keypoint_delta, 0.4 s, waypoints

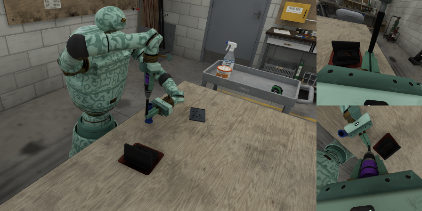R -4 475 988, 0 100 1, 49 1 -87, 35. L 3 643 995, -72 20 -66, -67 0 74, 2. Base. Camera 784, 4 50 86, 100 -9 0

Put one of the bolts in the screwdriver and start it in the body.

R500499500505500492495500509 L501501500487499514511499486 B500500500
